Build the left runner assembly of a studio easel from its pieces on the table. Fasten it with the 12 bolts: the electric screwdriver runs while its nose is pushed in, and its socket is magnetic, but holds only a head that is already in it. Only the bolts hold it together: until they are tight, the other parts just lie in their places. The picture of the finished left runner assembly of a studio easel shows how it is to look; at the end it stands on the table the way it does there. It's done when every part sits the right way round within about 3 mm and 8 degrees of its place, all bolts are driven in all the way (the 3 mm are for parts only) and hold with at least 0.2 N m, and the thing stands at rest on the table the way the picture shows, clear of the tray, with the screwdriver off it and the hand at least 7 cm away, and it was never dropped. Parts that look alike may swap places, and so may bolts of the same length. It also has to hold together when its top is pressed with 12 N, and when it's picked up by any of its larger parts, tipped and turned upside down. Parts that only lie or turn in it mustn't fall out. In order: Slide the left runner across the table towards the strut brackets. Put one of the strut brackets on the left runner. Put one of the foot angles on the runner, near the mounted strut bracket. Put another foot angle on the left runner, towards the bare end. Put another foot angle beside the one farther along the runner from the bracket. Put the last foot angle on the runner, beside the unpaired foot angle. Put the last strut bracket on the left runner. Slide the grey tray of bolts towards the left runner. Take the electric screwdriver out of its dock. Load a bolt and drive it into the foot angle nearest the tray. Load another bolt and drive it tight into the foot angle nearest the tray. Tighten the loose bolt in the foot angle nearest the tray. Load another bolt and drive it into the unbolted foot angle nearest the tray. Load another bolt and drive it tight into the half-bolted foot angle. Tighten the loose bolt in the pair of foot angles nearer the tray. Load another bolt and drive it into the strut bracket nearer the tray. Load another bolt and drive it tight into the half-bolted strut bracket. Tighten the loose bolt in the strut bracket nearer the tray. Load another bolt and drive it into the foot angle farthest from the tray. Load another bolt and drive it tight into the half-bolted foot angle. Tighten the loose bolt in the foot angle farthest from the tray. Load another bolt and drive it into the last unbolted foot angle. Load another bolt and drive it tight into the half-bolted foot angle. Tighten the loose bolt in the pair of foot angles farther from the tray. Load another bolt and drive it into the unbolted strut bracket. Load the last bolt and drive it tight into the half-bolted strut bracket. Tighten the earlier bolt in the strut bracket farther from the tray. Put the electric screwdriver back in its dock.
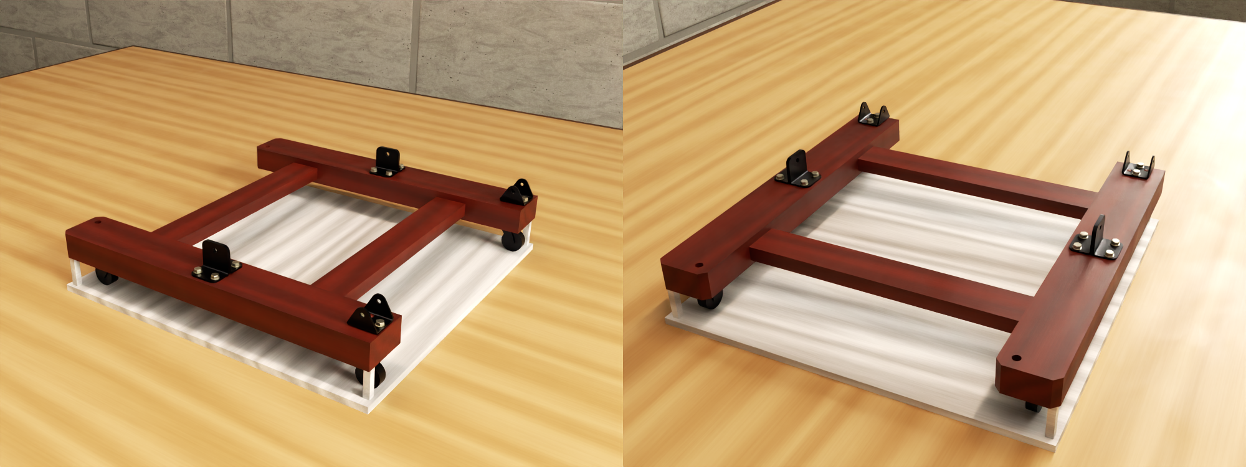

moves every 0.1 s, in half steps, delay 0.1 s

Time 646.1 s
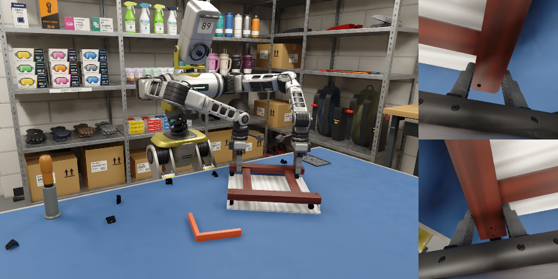C515 R529619563501600500490500400043e466537535 L588619557501600500510500599043e588533622

R504502563500514500500 L502500530498514501500
R504500560500514500500 L501500528498514501500
R503500556500512500500 L500500527498512501500
R502500548501510502500 L500500524500510500500
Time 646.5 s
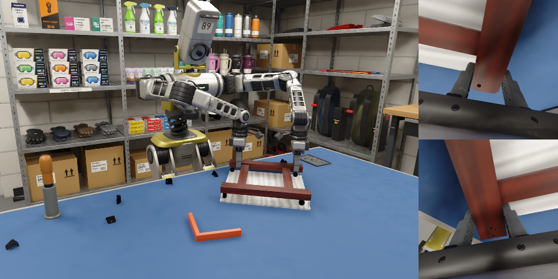C515 R530619575501600500480500402043e472537539 L589619563501600500520500598043e591532628

R503500543501508502500 L500500521500510500500
R503500537501508502500 L499500517498508501500
R503500524 L501500510500506503500
R502500514500502500500 L500500506
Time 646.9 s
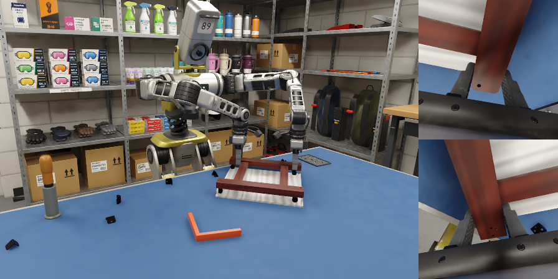C515 R531619582501600500474500403043e476538542 L589619567501600500526500597043e592532632

R499500508
R500500506500500500520 L498500501500500500520
hold
hold
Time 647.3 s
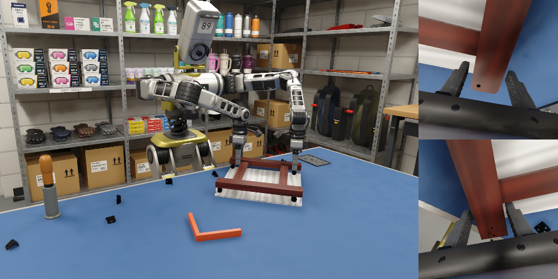C515 R531619584501600500474500403063e477538543 L589619568501600500526500597063e592532632

hold
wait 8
L500498500
R500492500 L501492502
R500484500 L503484500
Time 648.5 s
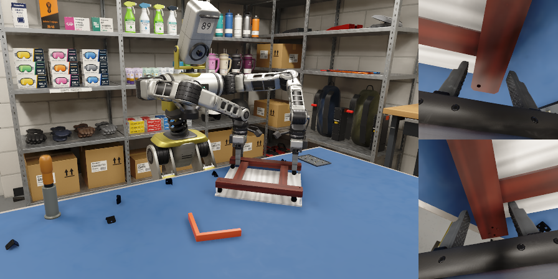C515 R531619584501600500474500403063e477538543 L589619568501600500526500596063e592532632

R500470500 L502470499
R499458498 L500458500
R499450498 L500450500
R500450500 L500452500
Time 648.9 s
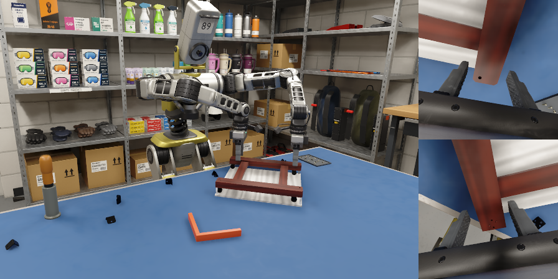C515 R531613583501600500474500404063e476534542 L589612568501600500526500596063e593529634

R501462502 L500464500
R501478502 L498476501
R500490500 L498488501
hold
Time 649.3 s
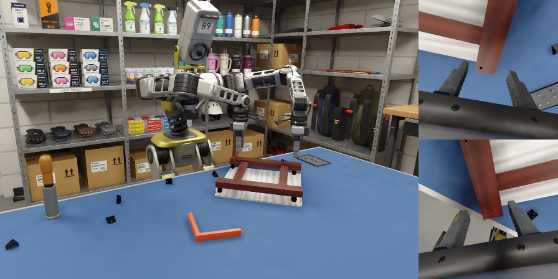C515 R531604584501600500474500403063e475530542 L589604568501600500526500596063e593526636

hold
hold
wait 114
R497502497500498500503
R488506492501492502500
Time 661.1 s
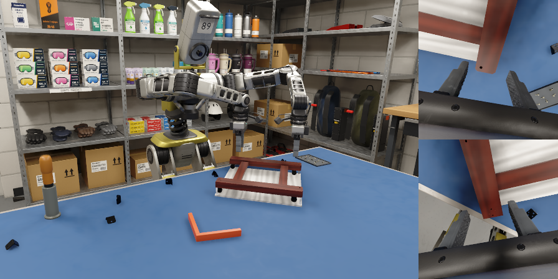C515 R531604584501600500474500403063e475530542 L589603568501600500526500596063e593526636

R474512483501482502493
R460518469500470500500
R446524457500460500483
R434530452500452500500e439504460
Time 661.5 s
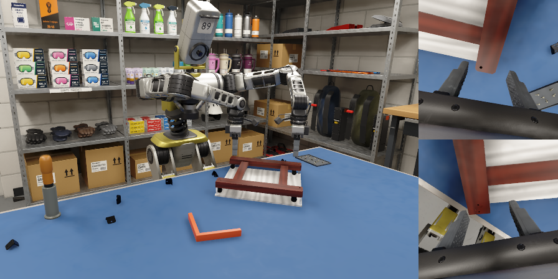C515 R524607578500600500491500400066e470531538 L589604568501600500526500596063e593526636

R431534451500450500477
R435532456500454500500
R444526464501462502500
R462516475500474500500
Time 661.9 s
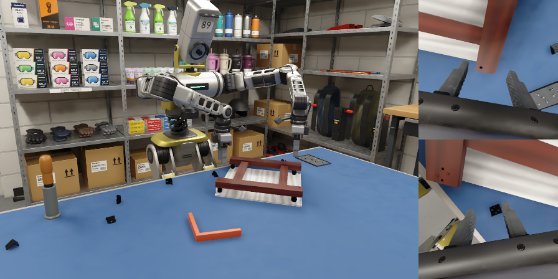C515 R509614568501600501527500404043e456532530 L589604568501600500526500596063e593525636

R478510487498486501500
R492504497498494501500
R499502498500498500503
hold
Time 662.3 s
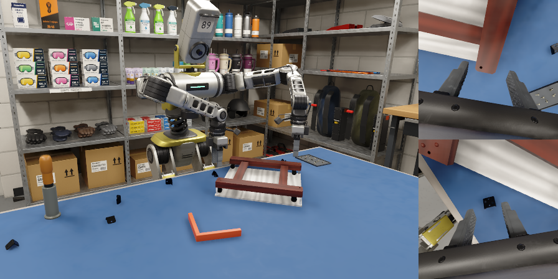C515 R505616566500600500537500407044e450533528 L589604568501600500526500596063e593525636

R500500500500502500495
hold
hold
hold
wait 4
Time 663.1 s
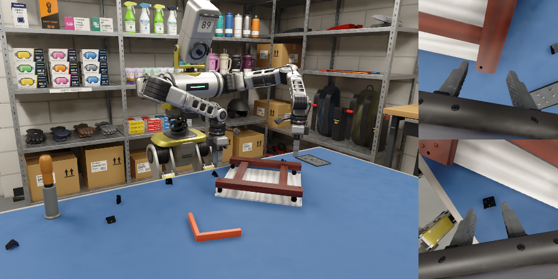C515 R505616566500600500536500407041e450533528 L589603568501600500526500596063e593525636

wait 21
R500506500500498500500
R500514497500496500503
R500526497500496500500
R500536500501496502497
R498538501
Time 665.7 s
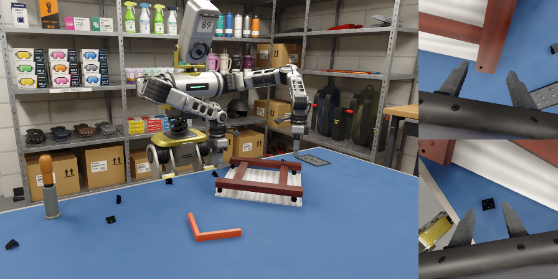C515 R505619565500600500538500408044e451535528 L589603568501600500526500596063e593525636

R498536501500498500500
R501526502
R500514500
R502506499
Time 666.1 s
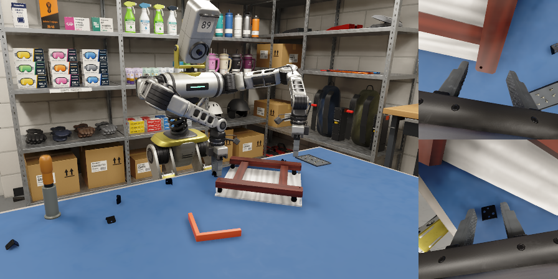C515 R505627566500600501540501408040e452540528 L589603568501600500526500596063e593525636

hold
hold
R500500500500500500497
hold
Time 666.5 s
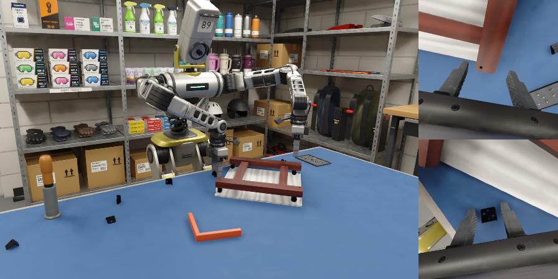C515 R505627566500600501540501408040e452540528 L589603568501600500526500596063e593525636

R500500500500500500497
hold
R500498500500500500497
hold
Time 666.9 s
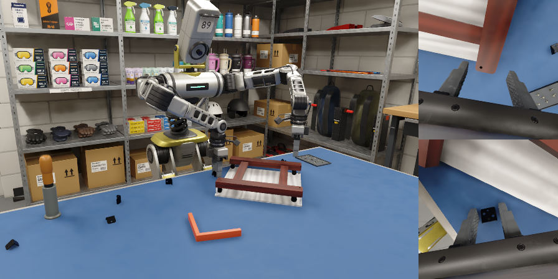C515 R505628566500600501540501408034e452540528 L589603568501600500526500596063e593525636

R500500500500500500497
hold
R500500500500500500497
R500500500
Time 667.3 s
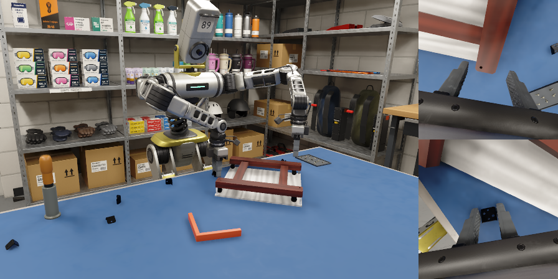C515 R505627566500600501540501408028e452540528 L589603568501600500526500596063e593525636

R500500500500500500497
hold
R500500500500500500497
hold
hold
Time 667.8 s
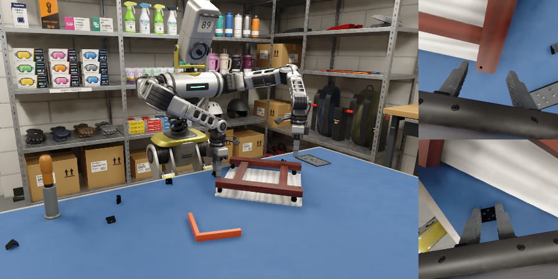C515 R505627566500600501540501408023e452540528 L589603568501600500526500596063e593525636

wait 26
R500494500
R500484500
R499468498500502500500e497474500
R497454500500508500500
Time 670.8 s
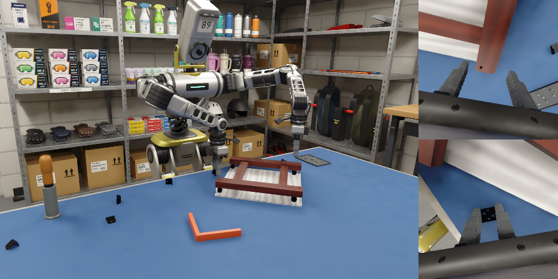C515 R505625566500600501540501408023e452539528 L589603568501600500526500596063e593525636

R500448497500522500500 L493494498500498503500
R503450492500538500500 L480486496501492504496
R504458486498556501500 L458470494502484509500
R502464485498570501500 L437458494502478514496
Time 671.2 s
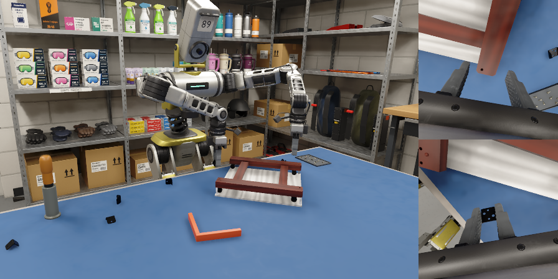C515 R505614564500600501518500402023e449532527 L585601567498600500522500598059e593524636

R501466483500576503500e487480501 L423448490502472517500
R497470484502576506500 L414442487501468520497e489480494
R497470487508574512500 L410440485501466520500
R498468489513574518500 L410436483499466520496
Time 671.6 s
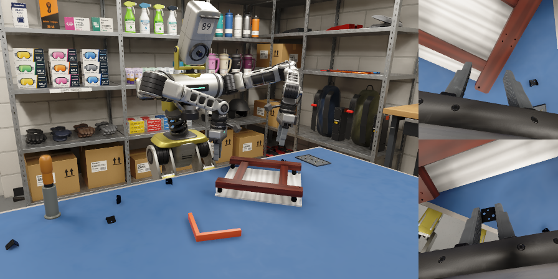C515 R505607561497600503462501408023e447528527 L568589565485599500500500600052e591521635

R498472491520572525500 L410438485497466521500
R499472496529568530500 L409436487497466521497e490472501
R500470497538566528500 L407436485494466521500
R502468496544566526500 L409436484493466519497
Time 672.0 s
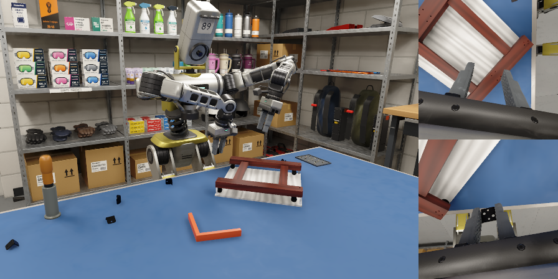C515 R505600559484595526419503442023e446529527 L548575562471595492473500596045e589515634

R505468496548564522500 L412438484493466519500
R507468499551564516500 L415442484493466519497e485464498
R509466498553564509500 L422456483492470518500
R512466495555564502500 L432474483492476512500
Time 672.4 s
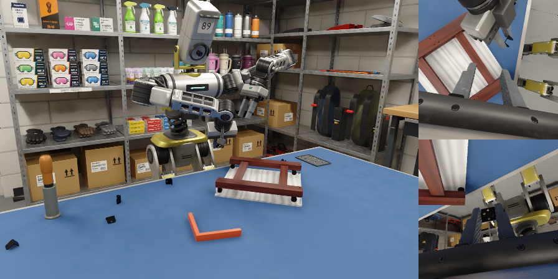C515 R506592559495575566401503490023e440535525 L528562559462590478450500586039e586508633

R516464491556564494500 L447498482495484510500
R519462489553564488500 L463516485497492505500
R518462487550564481500 L480522489
R518462484547564475500 L491518492
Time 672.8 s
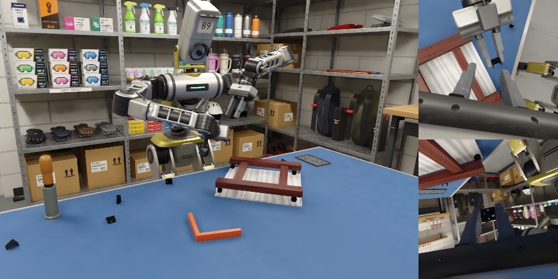C515 R510584556537542583408502539023e423545524 L518562555460587471441500581039e582505629

R515464481543560473500 L496512495
R513468481537554473500
R510476484526540478500
R505486488517526486500
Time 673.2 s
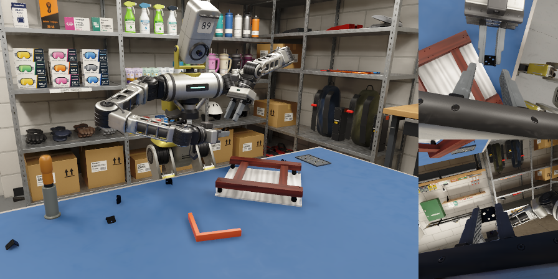C515 R513577552575507566434501575023e404556530 L517565554460587471441500581039e582505627

R503492495509512492500
hold
R500500500
R500502500500500500500
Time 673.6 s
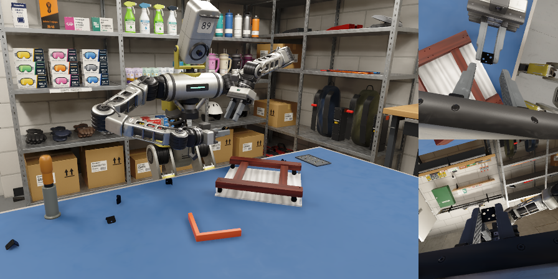C515 R513575551580500559441500580023e400559532 L517565554460587471441500581039e582505628

hold
hold
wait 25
L499502498
L496508495
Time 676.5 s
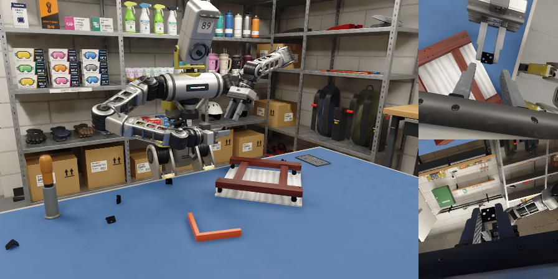C515 R513575551580500559441500580023e400559532 L517565554460587471441500581039e582505628

L493514492500498503500
L489522488
L488528486498498501500
L487528488
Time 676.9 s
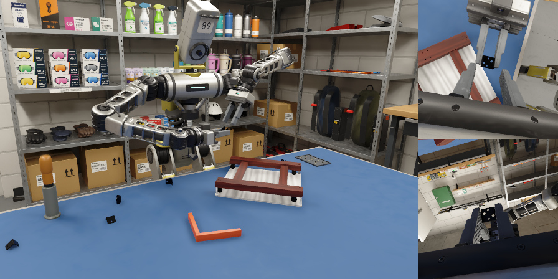C515 R513575551580500559441500580023e400559532 L515568552459586470440499580039e581506625

L489522491498500501500e492502485
Re500492497 L495512494
L497506497
hold
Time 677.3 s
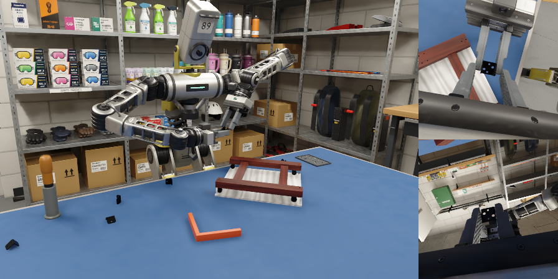C515 R513576551580500559441500580023e400559532 L513572551459586469440500580039e580507622

hold
L500500500500500500497
hold
L500500500500500500497
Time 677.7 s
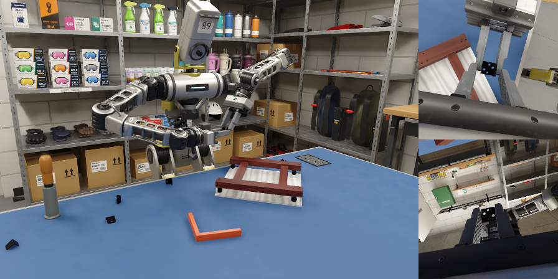C515 R513575551580500559441500580023e400558532 L513573551459586469440499580036e580507622

hold
L500500500500500500497
hold
L500498500500500500497
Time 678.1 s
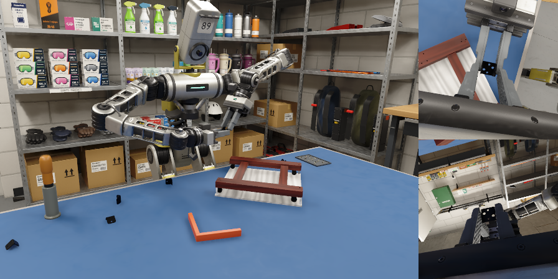C515 R513575551580500559441500580023e400558532 L513573551459586469440499580030e580507622

hold
hold
L500500500
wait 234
L500500500500500500507
hold
hold
hold
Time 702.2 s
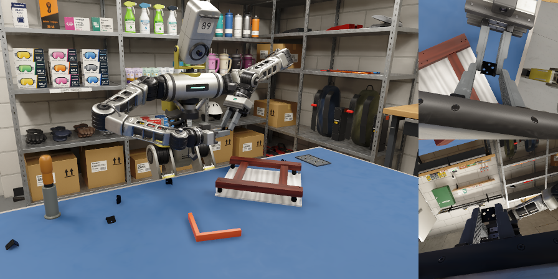C515 R513576551580500559441500580023e400558532 L513573551459586469440499580037e580507622

hold
L500498500
L501496502503500500500
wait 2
L500500500500500500497
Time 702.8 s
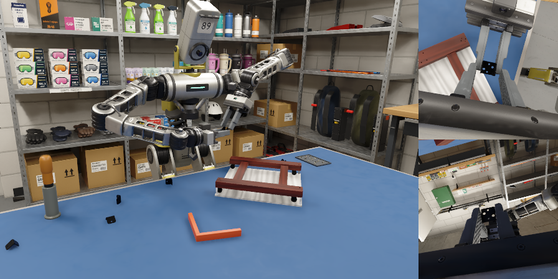C515 R513576551580500559441500580023e400558532 L513572551458586470440498580037e580507622

hold
L500500500500500500497
hold
L500500500500500500497
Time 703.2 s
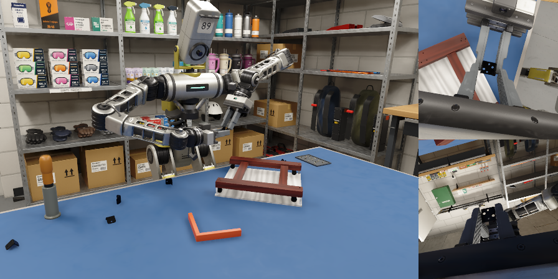C515 R513575551580500559441500580023e400558532 L513572551458586470440498580031e580507622

hold
L500500500500500500497
hold
L500500500500500500497
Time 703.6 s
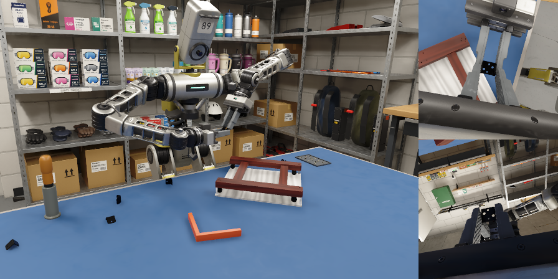C515 R513576551580500559441500580023e400558532 L513572551458586470440498580025e580507622

hold
L500500500500500500497
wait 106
R500500500500500500514
hold
hold
